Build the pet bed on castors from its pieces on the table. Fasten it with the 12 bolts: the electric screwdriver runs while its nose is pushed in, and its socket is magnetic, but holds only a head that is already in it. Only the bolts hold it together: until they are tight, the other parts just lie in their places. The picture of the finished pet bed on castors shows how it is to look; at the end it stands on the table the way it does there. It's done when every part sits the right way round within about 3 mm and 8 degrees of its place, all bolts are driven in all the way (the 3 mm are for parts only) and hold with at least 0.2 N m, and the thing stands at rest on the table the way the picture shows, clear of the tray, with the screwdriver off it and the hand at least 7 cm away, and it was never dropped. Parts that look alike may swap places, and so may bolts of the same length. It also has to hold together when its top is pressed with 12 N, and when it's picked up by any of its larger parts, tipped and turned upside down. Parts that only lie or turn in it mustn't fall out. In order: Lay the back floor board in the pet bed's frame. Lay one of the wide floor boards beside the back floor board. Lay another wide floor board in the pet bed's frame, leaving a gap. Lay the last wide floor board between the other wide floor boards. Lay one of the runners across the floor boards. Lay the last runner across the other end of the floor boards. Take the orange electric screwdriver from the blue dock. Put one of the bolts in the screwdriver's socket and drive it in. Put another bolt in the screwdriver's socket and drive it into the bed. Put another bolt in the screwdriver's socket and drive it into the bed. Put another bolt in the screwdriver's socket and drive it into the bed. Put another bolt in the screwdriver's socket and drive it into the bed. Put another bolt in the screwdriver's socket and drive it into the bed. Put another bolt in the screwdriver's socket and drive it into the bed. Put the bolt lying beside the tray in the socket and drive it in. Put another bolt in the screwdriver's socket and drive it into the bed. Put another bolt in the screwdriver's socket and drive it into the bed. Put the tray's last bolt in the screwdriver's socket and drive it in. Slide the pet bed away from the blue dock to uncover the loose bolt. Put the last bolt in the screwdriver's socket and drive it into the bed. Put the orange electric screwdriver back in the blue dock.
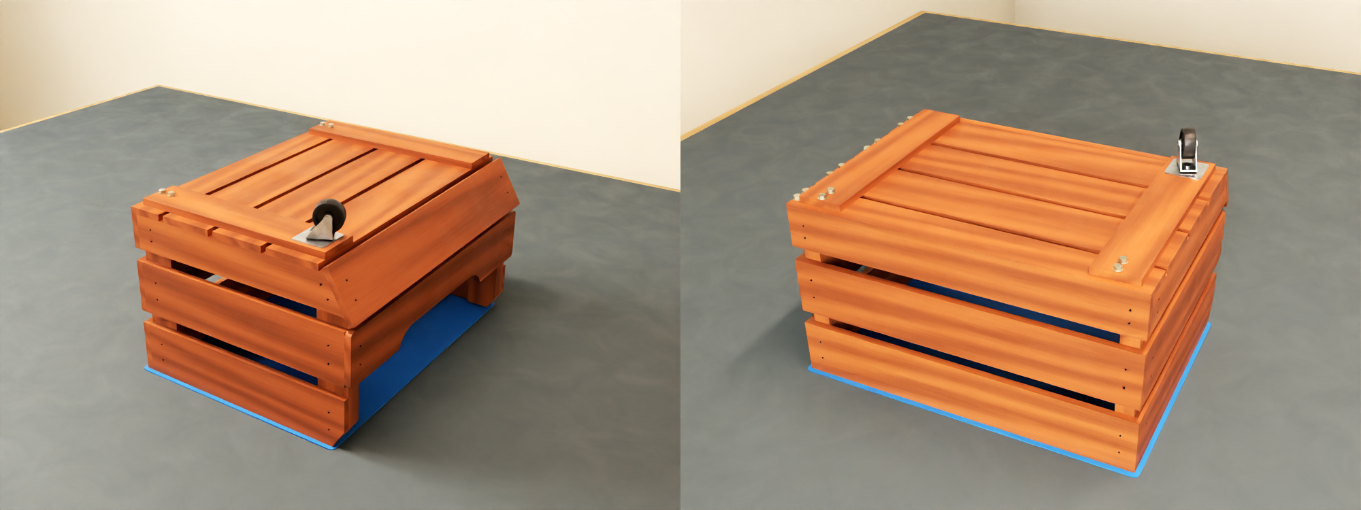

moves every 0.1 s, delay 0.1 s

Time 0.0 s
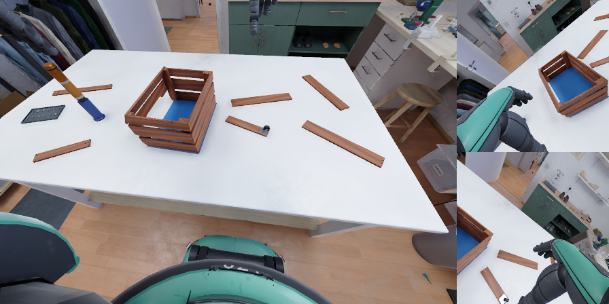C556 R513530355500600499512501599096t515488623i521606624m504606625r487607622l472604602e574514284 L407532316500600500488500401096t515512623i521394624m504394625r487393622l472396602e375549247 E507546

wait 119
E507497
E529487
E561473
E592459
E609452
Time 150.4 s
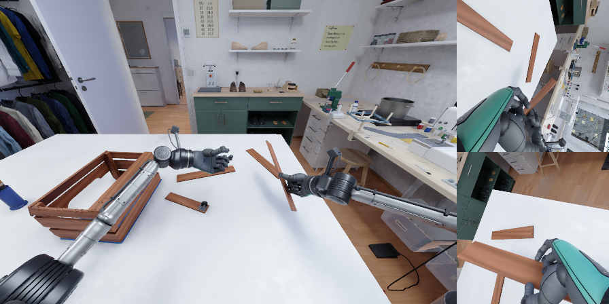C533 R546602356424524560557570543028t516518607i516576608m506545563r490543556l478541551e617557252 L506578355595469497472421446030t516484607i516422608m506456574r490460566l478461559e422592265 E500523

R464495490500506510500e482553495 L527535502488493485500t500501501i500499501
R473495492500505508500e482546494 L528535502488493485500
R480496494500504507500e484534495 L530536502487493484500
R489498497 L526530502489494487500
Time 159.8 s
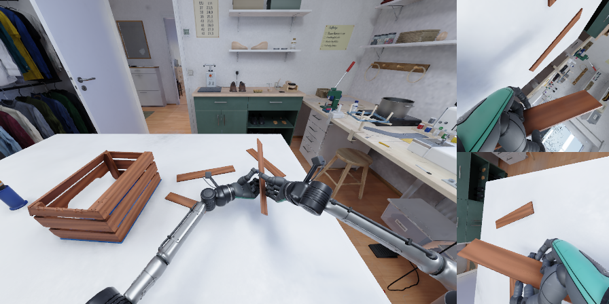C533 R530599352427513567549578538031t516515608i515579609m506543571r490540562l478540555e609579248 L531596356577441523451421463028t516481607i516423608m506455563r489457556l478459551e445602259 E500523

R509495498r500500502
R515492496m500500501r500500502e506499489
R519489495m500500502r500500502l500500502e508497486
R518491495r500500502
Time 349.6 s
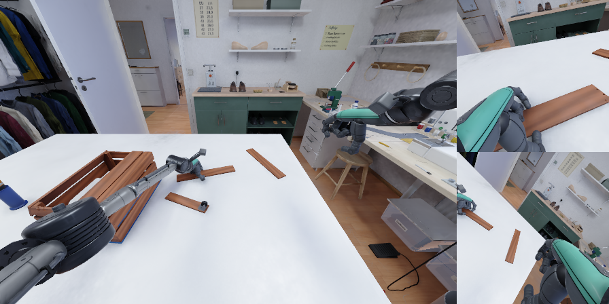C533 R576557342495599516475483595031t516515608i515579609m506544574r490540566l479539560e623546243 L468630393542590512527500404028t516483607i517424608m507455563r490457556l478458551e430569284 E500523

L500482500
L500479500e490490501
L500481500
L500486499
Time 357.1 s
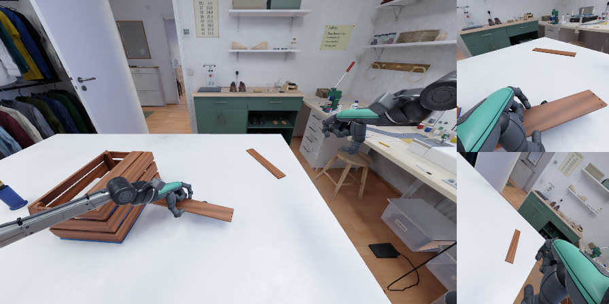C533 R576557342495599516475483595031t516515608i515579609m506544574r490540566l479539560e623546243 L463616329548587487474501404028t516482607i516424608m507455563r490457556l478458551e379559246 E500523

L497508453500512498500
L497510454500512498500
L497511456499512499500
L497513464499510499500
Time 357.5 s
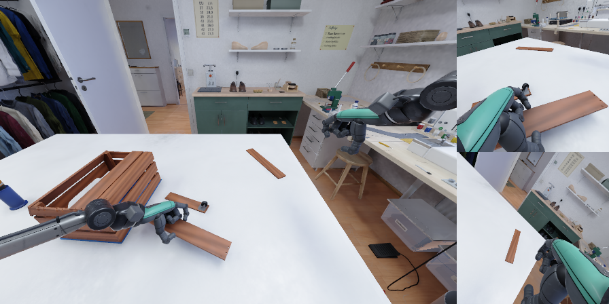C533 R576557342495599516475483595031t516515608i515579609m506544574r490540566l479539560e623546243 L462619310547586480458502409028t515482607i516424608m507455563r490457556l478458551e374555236 E500523

L498515474499507499500
L499517485499504499500
L500517493
L500515498
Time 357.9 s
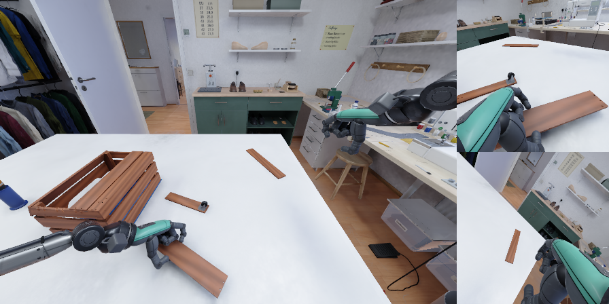C533 R576557342495599516475483595031t516515608i515579609m506544574r490540566l479539560e623546243 L461626300546585475450501413028t515482607i516424608m507455563r490457556l478458551e374555234 E500523

L500511499
L500506500
L500503500
L500502500
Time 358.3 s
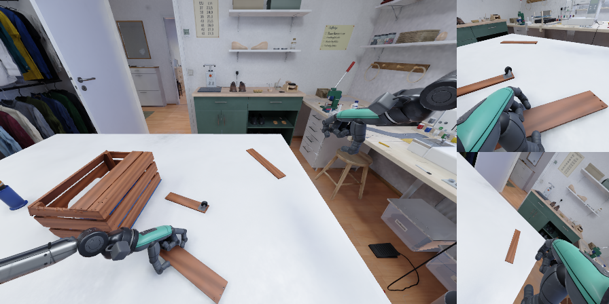C533 R576557342495599516475483595031t516515608i515579609m506544574r490540566l479539560e623546243 L461630300546585474450501413028t515482607i516424608m507455563r490457556l478458551e374556234 E500523

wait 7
Lt501496499i501505498
Lt500499500i500501500
Lt500501500i500499500
Lt499502500i499498500
Lt499503501i499497500
Lt499503502i499497501
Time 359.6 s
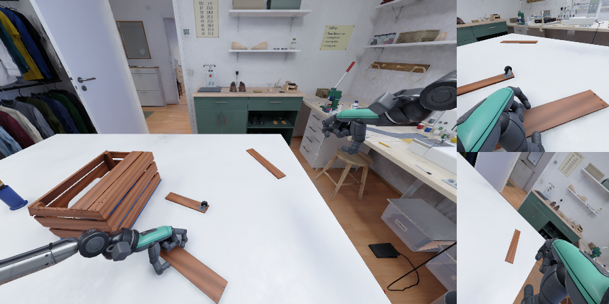C533 R576557342495599516475483595031t516515608i515579609m506544574r490540566l479539560e623546243 L461630300546585475450501413031t515484607i516422608m507455563r490457556l478458551e374556234 E500523

hold
Li500499501
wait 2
L500499499
L500497499
L500492500m500500501
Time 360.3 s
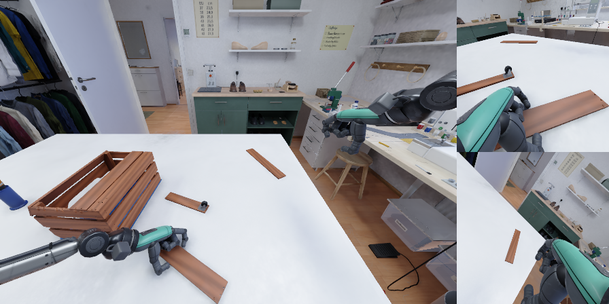C533 R576557342495599516475483595031t516515608i515579609m506544574r490540566l479539560e623546243 L461630299546585474450501413034t515486609i516420609m507455563r490457556l478458551e374556234 E500523

L500485500m500501505r500500503l500501501
L500480500t501500499m500500506r500501504l501502505
L500478500m500500506r500504505l500502504
L500479500m500500506r500502506l501502504
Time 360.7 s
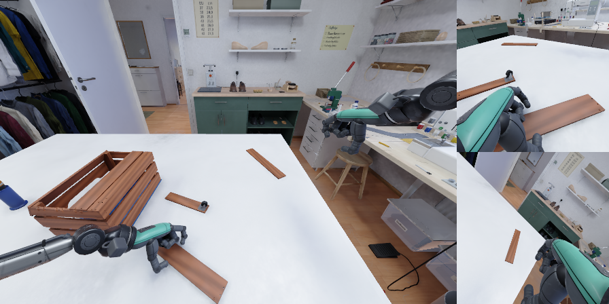C533 R576557342495599516475483595031t516515608i515579609m506544574r490540566l479539560e623546243 L461624299546585475450501413033t515486609i516420609m507456568r490458559l479460554e373553233 E500523

L500484500r500500504l501502503
L500490500m500501503r500499503
L500495500r500500502l500500502
Lm500500501
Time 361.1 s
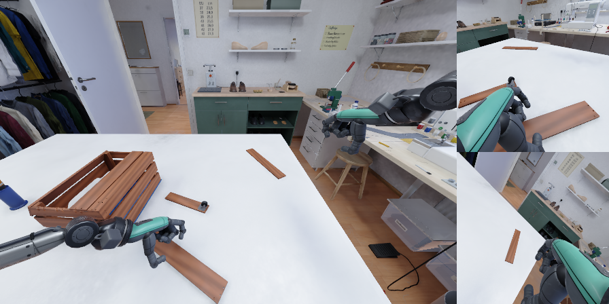C533 R576557342495599516475483595031t516515608i515579609m506544574r490540566l479539560e623546243 L461618299546585475450501413033t516486608i516420609m507456573r490459564l479462557e372551232 E500523

hold
Lr500500501l500499501
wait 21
L503499500503502500500
L507499500507504500500
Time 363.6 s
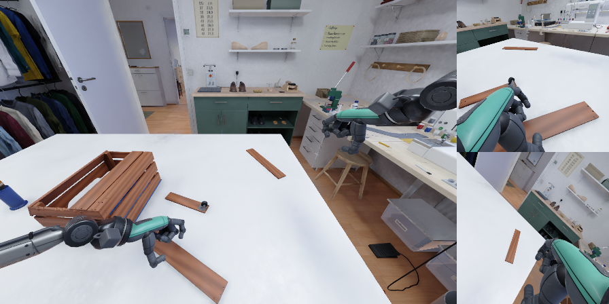C533 R576557342495599516475483595031t516515608i515579609m506544574r490540566l479539560e623546243 L461618299546585475450501413033t516486608i516420609m507456574r490460566l479461559e372551232 E500523

L514498499512508500500
L521496498518512499500
L526495498522514499500
L527496498523515499500
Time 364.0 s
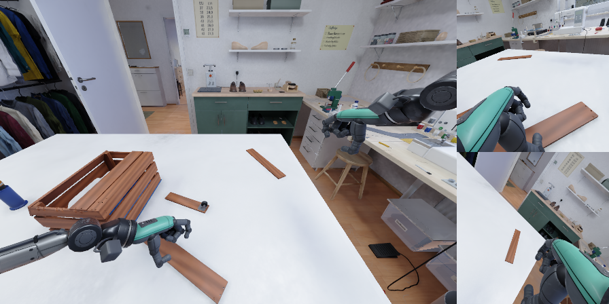C533 R576557342495599516475483595031t516515608i515579609m506544574r490540566l479539560e623546243 L468617300544589487439519423033t516486608i516420609m507456574r490460566l479461559e373554233 E500523

L527496497523516500500e504509510
L527495497524516501500
L527495497523516501500
L527497496522517502500
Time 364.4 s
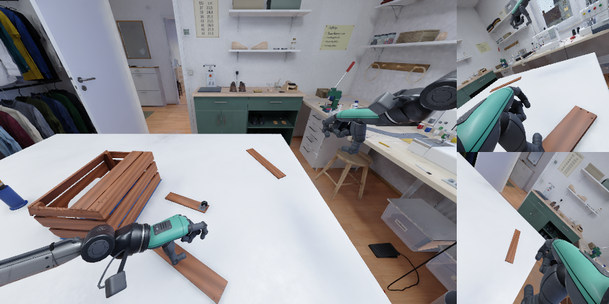C533 R576557342495599516475483595031t516515608i515579609m506544574r490540566l479539560e623546243 L479615299542590508424540449033t516486608i516420609m507456574r490460566l479461559e375558237 E500523

L527498496522518503500
L526500495521519504500
L523503494517520505500
L520507493515521507500
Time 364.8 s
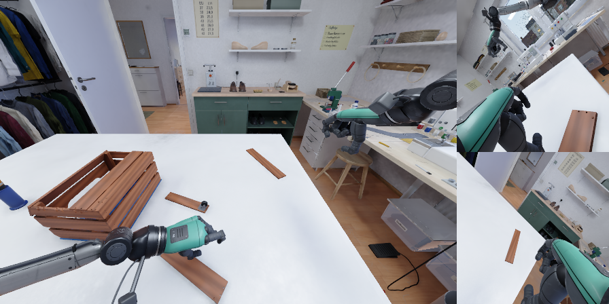C533 R576557342495599516475483595031t516515608i515579609m506544574r490540566l479539560e623546243 L490615298542587524413546485033t516486608i516420609m507456574r490460566l479461559e379565243 E500523

L517509493513523509500
L514510493511524511500
L508508494508524512500
L501508494505524513500e514501523
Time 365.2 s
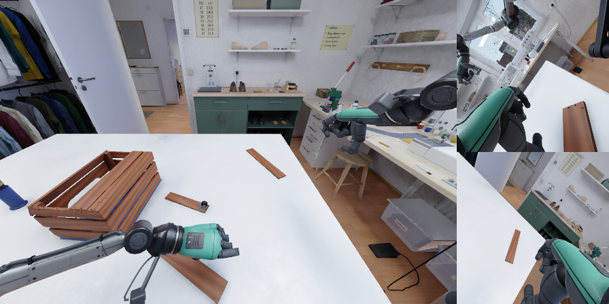C533 R576557342495599516475483595031t516515608i515579609m506544574r490540566l479539560e623546243 L496619295539589526408533523033t516486608i516420609m507456574r490460566l479461559e385570251 E500523

L495508494502525514500
L492507495501525515500
L490506496500524515500
L488503497499524516500
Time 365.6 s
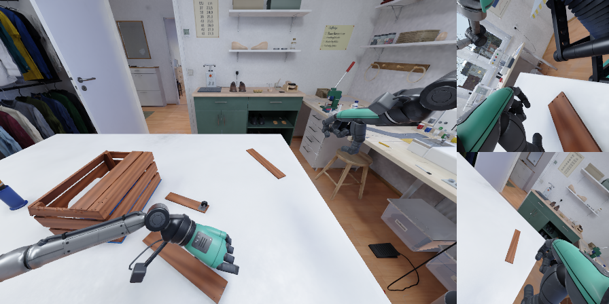C533 R576557342495599516475483595031t516515608i515579609m506544574r490540566l479539560e623546243 L494622293528594517418514555033t516486608i516420609m507456574r490460566l479461559e392570261 E500523

L483496499497524516500
L477487502495523516500
L472480505493522517500
L469476507492522517500e517481524
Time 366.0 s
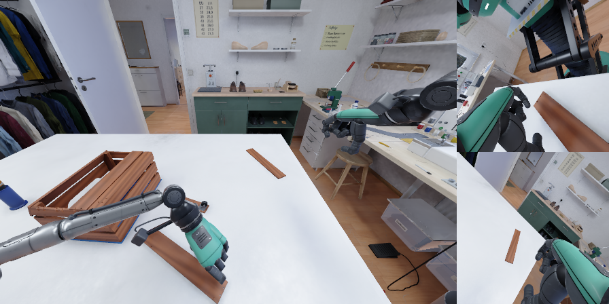C533 R576557342495599516475483595031t516515608i515579609m506544574r490540566l479539560e623546243 L485620292510599506440501580033t516486608i516420609m507456574r490460566l479461559e398566270 E500523

L469475508492521517500
L470475508493520517500
L475479506494517514500
L482485504495512511500e510487511
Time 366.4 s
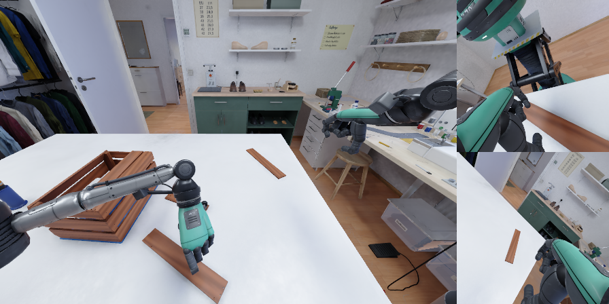C533 R576557342495599516475483595031t516515608i515579609m506544574r490540566l479539560e623546243 L472609295488599496466499594033t516486608i516420609m507456574r490460566l479461559e404559277 E500523

L490493502497506507500
L497497501499502503500
hold
hold
